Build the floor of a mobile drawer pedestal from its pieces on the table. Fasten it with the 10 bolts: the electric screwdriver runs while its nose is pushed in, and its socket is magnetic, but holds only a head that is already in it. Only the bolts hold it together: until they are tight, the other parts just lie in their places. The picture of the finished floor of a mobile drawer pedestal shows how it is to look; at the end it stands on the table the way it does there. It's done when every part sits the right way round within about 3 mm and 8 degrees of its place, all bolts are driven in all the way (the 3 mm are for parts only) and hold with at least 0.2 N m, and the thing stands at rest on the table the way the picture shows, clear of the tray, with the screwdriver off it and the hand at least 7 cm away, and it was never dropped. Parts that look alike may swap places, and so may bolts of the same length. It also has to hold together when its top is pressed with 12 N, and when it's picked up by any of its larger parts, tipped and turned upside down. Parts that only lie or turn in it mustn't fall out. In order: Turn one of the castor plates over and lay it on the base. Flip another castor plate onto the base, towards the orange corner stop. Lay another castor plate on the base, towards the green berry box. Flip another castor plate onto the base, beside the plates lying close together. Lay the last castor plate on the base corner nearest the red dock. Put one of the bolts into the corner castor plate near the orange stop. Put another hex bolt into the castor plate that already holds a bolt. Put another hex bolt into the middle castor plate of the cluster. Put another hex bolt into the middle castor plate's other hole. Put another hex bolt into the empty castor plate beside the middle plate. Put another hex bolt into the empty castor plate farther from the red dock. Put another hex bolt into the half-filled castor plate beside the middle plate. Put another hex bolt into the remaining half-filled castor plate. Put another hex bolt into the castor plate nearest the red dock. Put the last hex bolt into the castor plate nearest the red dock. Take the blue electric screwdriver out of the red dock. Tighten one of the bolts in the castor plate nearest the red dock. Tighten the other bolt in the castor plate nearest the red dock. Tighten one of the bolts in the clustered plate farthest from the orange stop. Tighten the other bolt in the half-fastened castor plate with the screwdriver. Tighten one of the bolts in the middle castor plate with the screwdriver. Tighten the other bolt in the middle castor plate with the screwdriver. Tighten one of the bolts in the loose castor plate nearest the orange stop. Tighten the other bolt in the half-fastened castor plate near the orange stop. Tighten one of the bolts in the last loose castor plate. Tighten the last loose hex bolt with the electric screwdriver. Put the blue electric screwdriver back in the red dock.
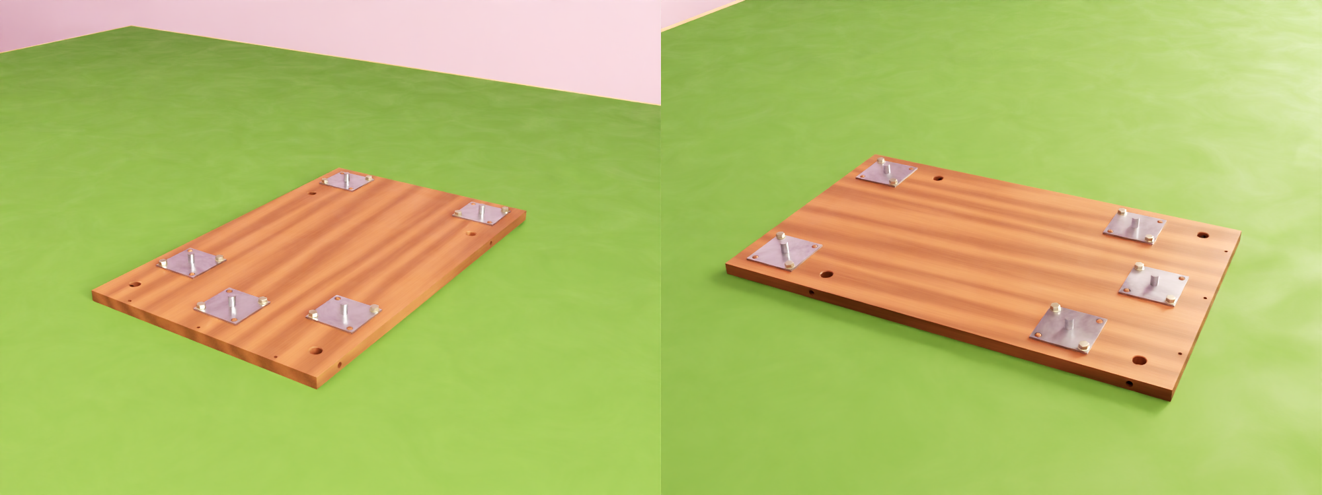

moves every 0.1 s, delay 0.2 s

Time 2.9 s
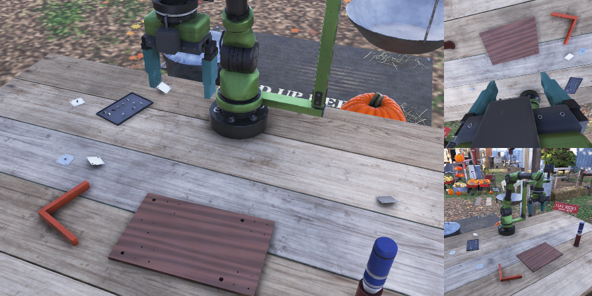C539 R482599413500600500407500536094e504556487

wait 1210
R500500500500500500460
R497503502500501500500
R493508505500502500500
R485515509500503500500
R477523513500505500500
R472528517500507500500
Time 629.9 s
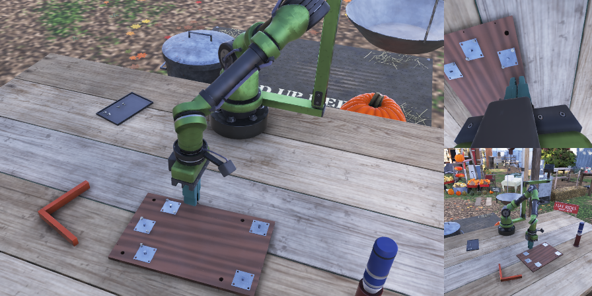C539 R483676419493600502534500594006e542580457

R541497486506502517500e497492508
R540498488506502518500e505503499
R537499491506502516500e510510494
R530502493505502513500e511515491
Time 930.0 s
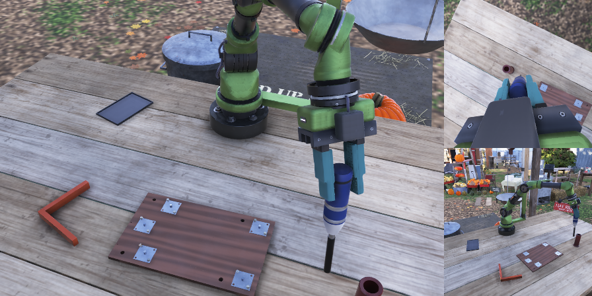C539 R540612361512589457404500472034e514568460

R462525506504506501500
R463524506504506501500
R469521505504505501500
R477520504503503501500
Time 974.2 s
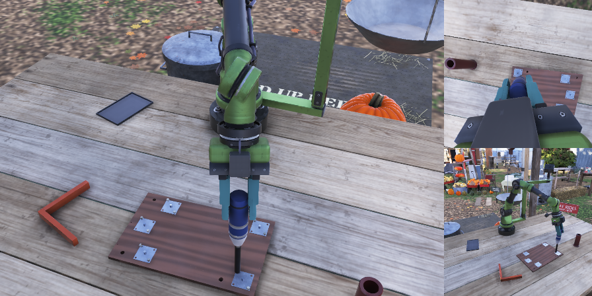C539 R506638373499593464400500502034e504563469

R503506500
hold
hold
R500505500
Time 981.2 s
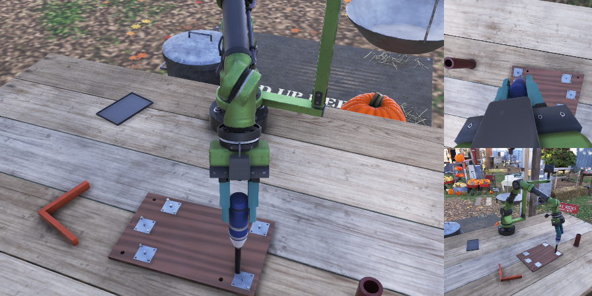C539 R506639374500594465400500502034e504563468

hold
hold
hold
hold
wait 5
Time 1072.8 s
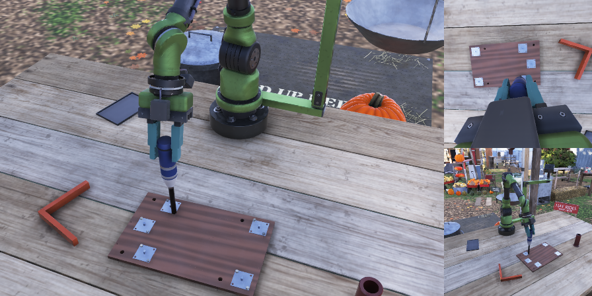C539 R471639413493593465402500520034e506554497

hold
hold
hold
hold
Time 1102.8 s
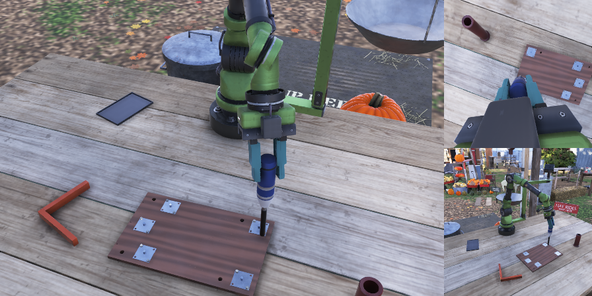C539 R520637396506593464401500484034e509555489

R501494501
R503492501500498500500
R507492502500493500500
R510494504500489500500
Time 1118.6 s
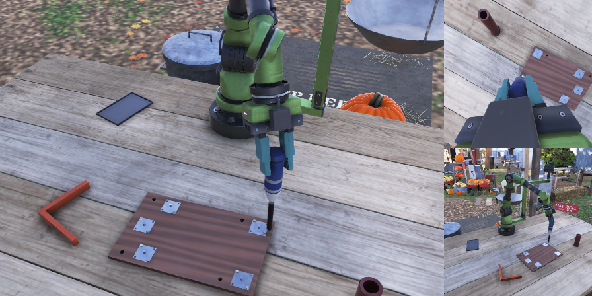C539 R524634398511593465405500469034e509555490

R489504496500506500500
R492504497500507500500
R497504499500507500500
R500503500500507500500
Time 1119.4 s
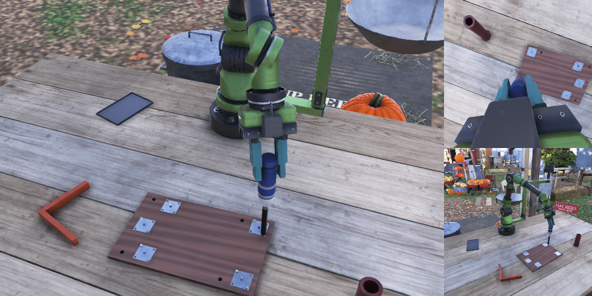C539 R521637396506593464401500484034e509555489

R500501500
hold
hold
R500502500
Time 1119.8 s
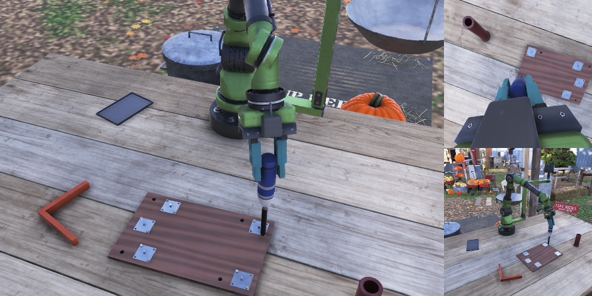C539 R521637396506593464401500485034e509555489

hold
R499501499
R499500500
R499499500
R501496500
R502492500500499500500
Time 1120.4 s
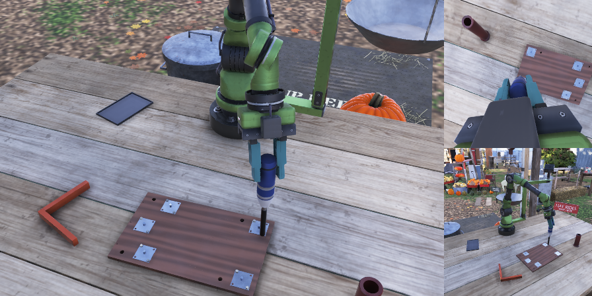C539 R520637396506593464401500485034e509555489

R504491501500496500500
R508493504500491500500
R510496505500489500500
R508498504500491500500
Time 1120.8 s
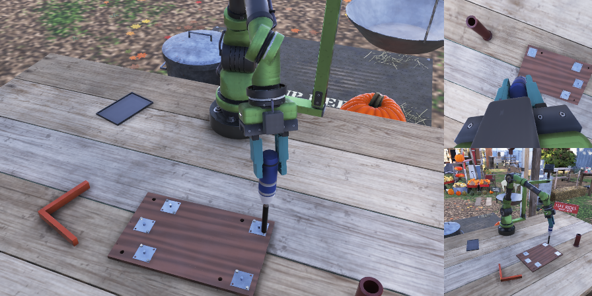C539 R522634397507593464402500481034e509555490

R505499502500495500500
R502499501500498500500
hold
hold
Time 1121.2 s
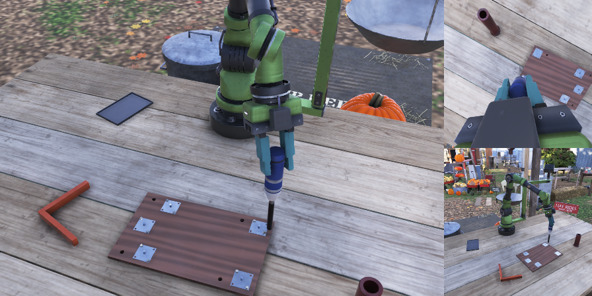C539 R525634398511593465405500470034e509555491

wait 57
R498500500500501500500
R493503500500504500500
R490505500500506500500
R493505500500507500500
R498504499500507500500
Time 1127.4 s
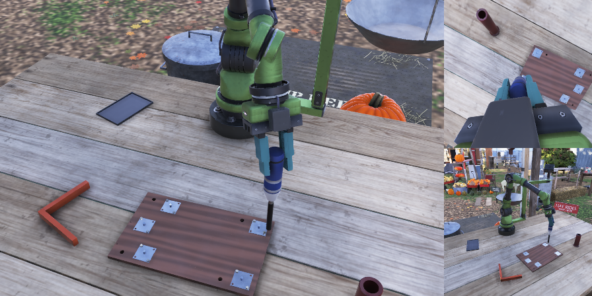C539 R523635398510593465404500472034e509555491

R500503500500507500500
R500502500500506500500
hold
hold
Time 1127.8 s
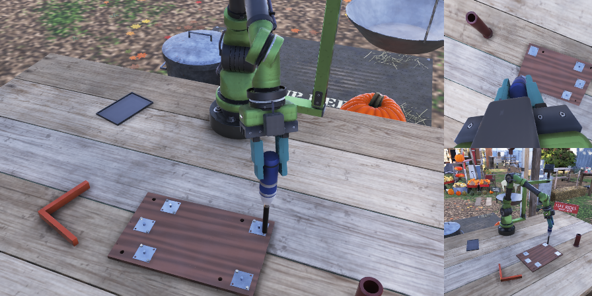C539 R522637398507593464402500482034e509555490

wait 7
R500500500
hold
R499500499
hold
R499499498
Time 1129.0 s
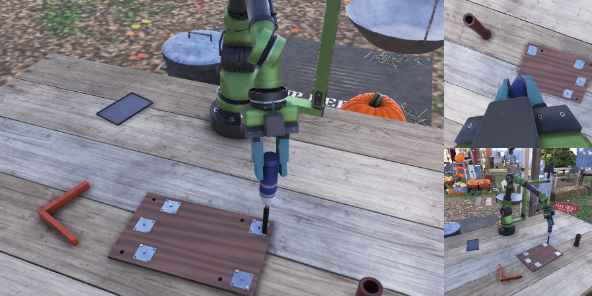C539 R522637398506593464401500485034e509555490

R499499498
hold
R499500499
R499500500
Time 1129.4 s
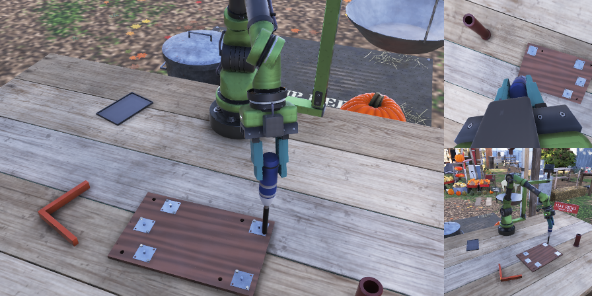C539 R521637397506593464401501485034e509555489

R499500501
R500501500
R501504500
R501505500
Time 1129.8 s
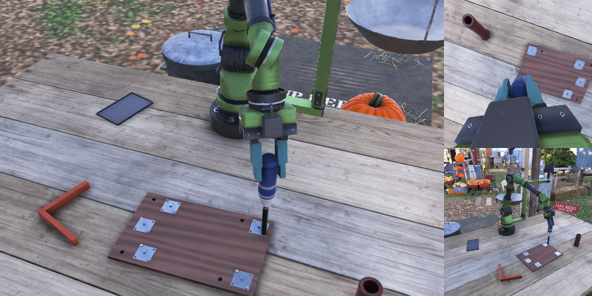C539 R521637397506593464401501485034e509555489

R500505500
R500504500
R500504500
hold
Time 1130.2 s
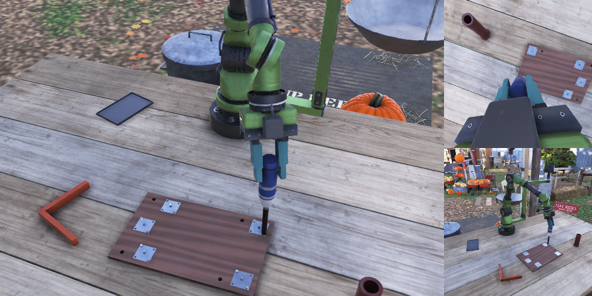C539 R521638397506593464401500484034e509555489

R500505500
hold
hold
hold
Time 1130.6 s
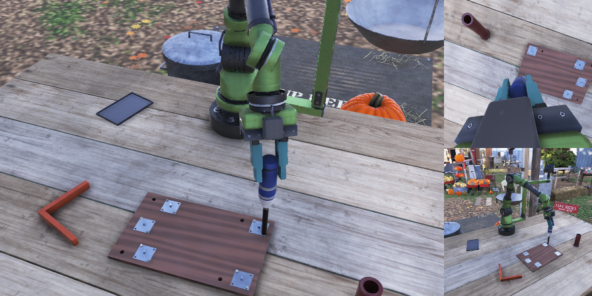C539 R521638397506593464401500485034e509555489

hold
hold
hold
R499504500
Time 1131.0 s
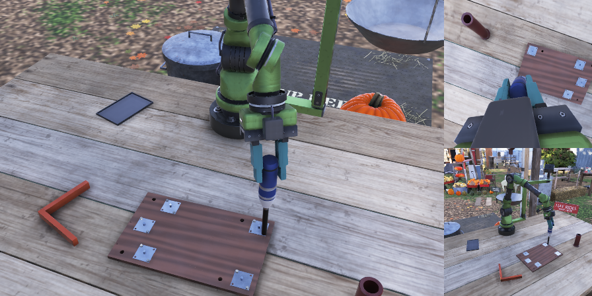C539 R521638397506593464401500484034e509555489

hold
hold
R500504500
R500505500
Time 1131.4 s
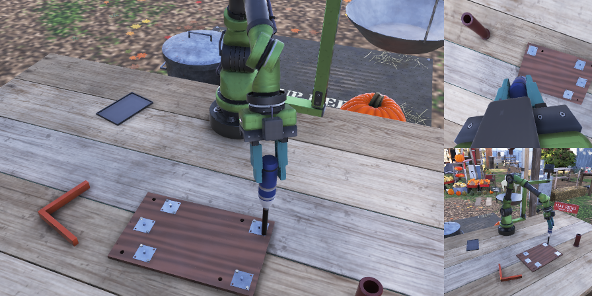C539 R521638397506593464401501484034e509555489

hold
hold
R500504501
hold
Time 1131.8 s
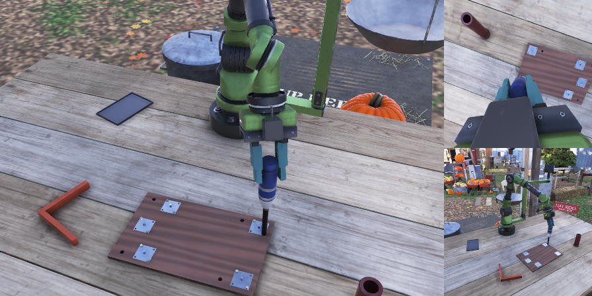C539 R521639397506593464401500484034e509555489

R500505500
hold
hold
hold
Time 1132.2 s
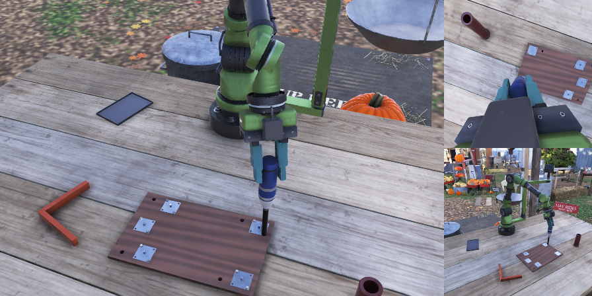C539 R521639397506593464401500484034e509555489

hold
hold
hold
hold
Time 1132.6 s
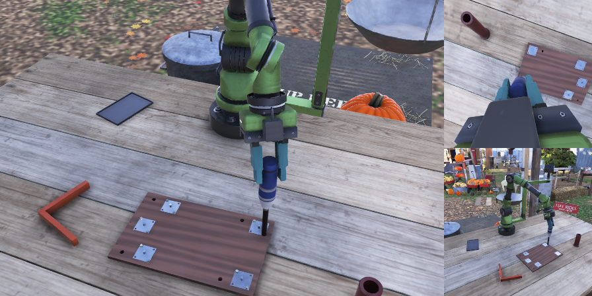C539 R521639397506593464401500484034e509555489

hold
hold
hold
hold
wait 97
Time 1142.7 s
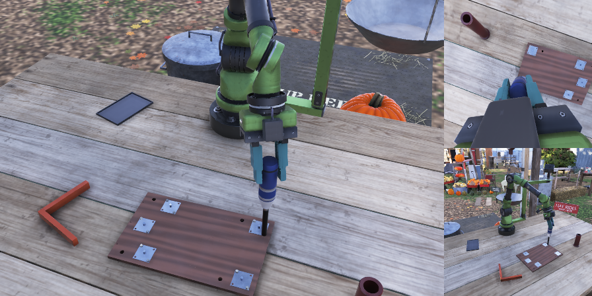C539 R521639397506593464401500484034e509555489

hold
hold
hold
hold
hold
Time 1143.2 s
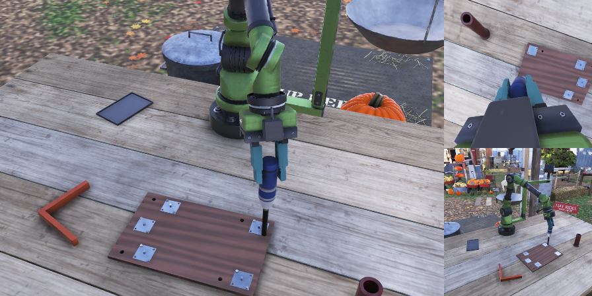C539 R521639397506593464401500484034e509555489

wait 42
R504503501499500503500
R512500501498500508500
R519501503498500513500
R525504504497500515500
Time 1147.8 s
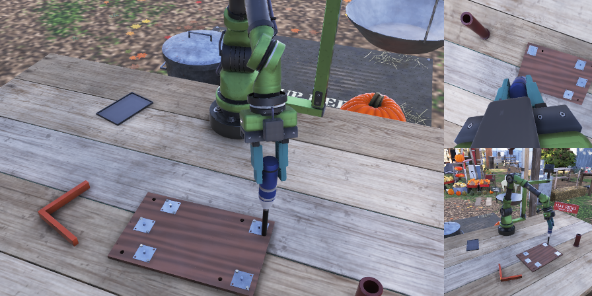C539 R522639397505593464401499485034e509555489

R526507505497500517500
R526507505497500517500
R523507503497500515500
R519506502498500512500
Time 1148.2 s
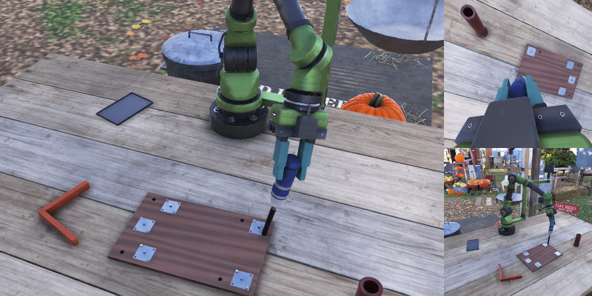C539 R532639399483591461404476485034e514556487

R513503501499499508500
R507498501499499504500
R503492500
R501488500
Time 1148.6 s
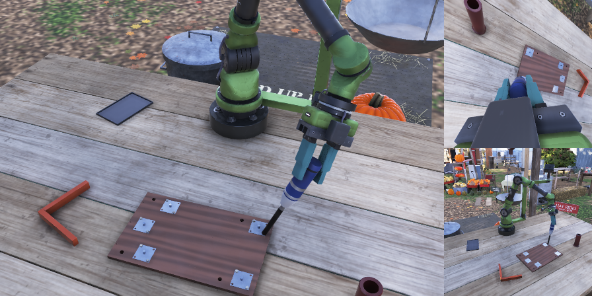C539 R540642400467585458410458486034e519558481

R501482496500499498500
R504474489500498495500
R507469480500497492500
R509469474500496489500
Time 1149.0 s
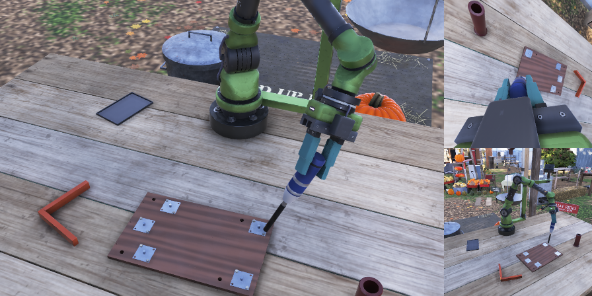C539 R540637399467585458410458486034e519557482

R510471471499496488500
R510472470499496488500
R510473469499495488500
R509473468499494487500
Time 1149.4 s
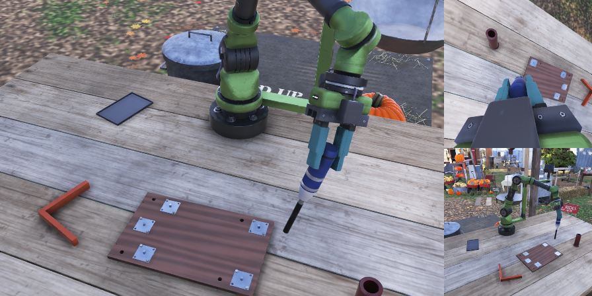C539 R544625389483588457406472481034e517558481

R511475467499494488500
R512477467499495489500
R515482467499496490500
R515488468499497493500
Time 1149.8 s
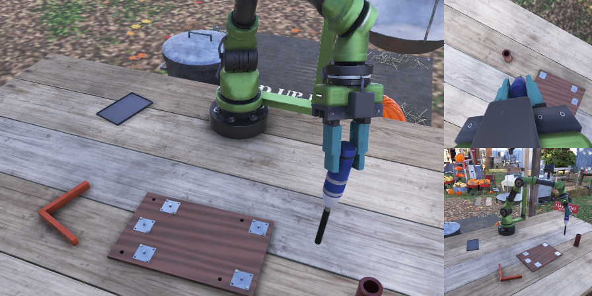C539 R548614376503590456404490474034e515561472

R519495469499498496500
R522499468
R520508474500500500500
R512518482501500501500
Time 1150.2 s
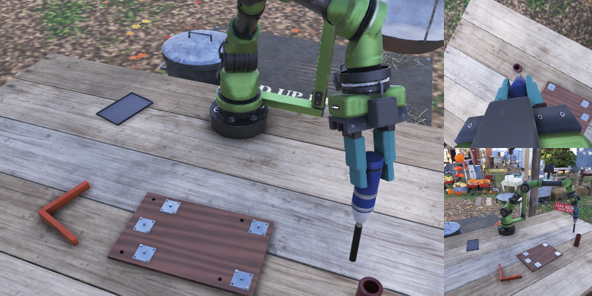C539 R555609362514589456405500469034e518570458

R505526488502500501500
R501530490502500501500
R501532492503500501500
R500533493504501501500
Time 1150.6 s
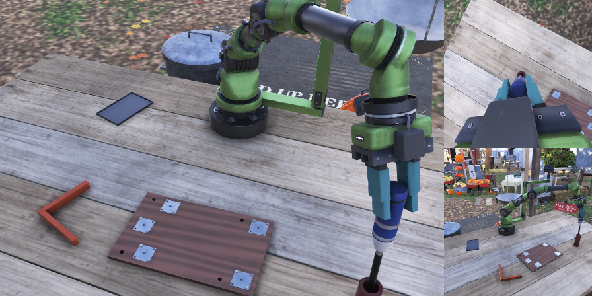C539 R561616354513590458405500469034e524582448

R501532494504500501500
R501529495503500501500
R501522497502500500500
R501515499502500500500
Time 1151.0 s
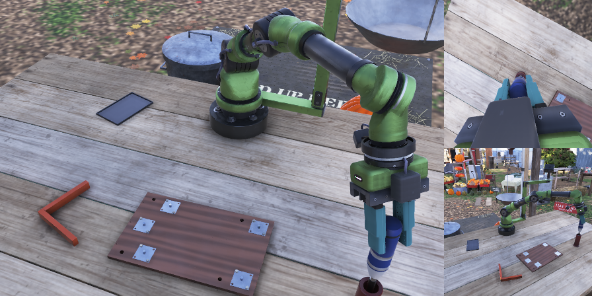C539 R561630350512592463405500469034e526588443

R499509499
R499506499
R499504499
hold
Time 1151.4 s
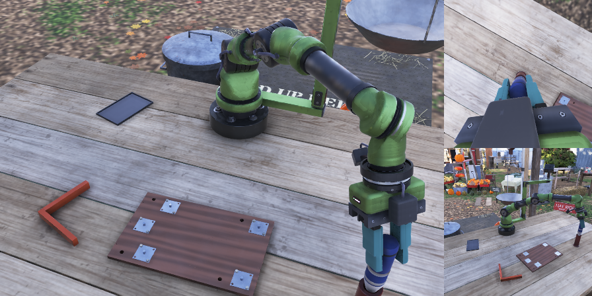C539 R561638349512593465405500469034e526591441

hold
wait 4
R500500499500500500538
hold
hold
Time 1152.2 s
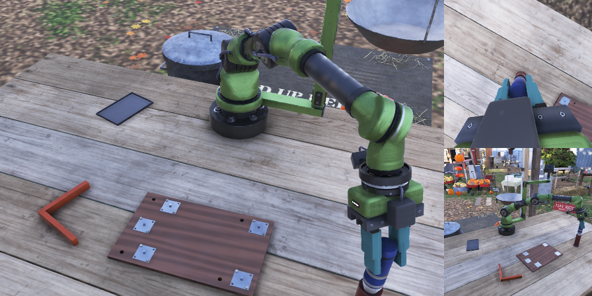C539 R561639349512593466405501469034e526592441

hold
hold
hold
hold
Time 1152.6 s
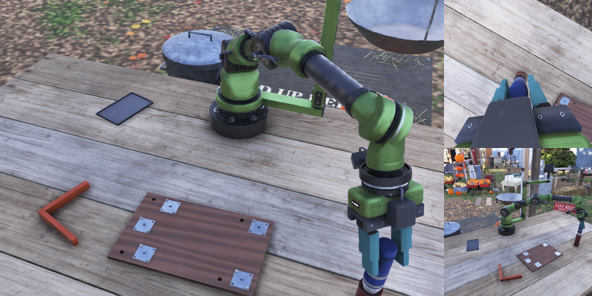C539 R561639349512593466405501469050e526592441

hold
hold
R499500504
R497500511e488483508
R494497520
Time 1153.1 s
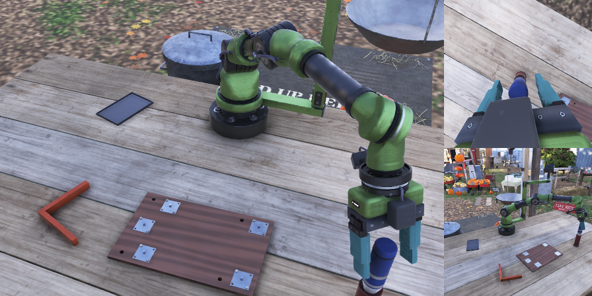C539 R561639349512593466405501469072e526592441

R491493528
R490486530
R492481527
R495482519
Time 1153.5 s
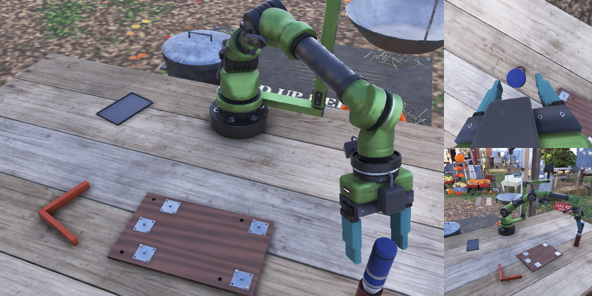C539 R559638357512593465405500469072e520581447

R497487511
R499493505
hold
R500500501
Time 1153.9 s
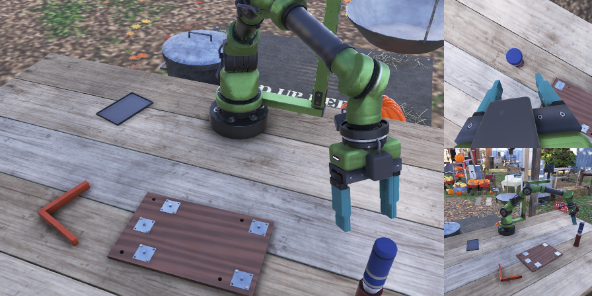C539 R556631365512593465405500469072e516573455

hold
R500500500
hold
hold
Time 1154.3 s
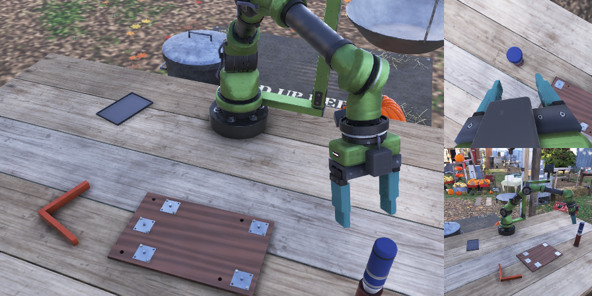C539 R556630366512593466405500469072e516572456

hold
hold
hold
hold
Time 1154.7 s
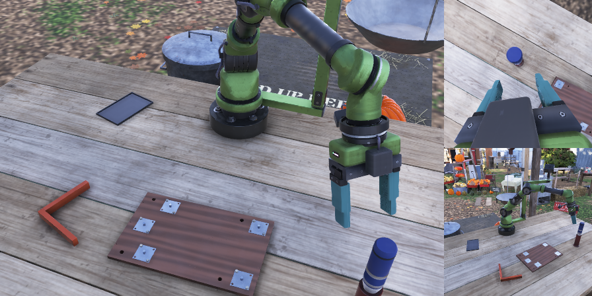C539 R556630366512593466405501469072e516572456

done
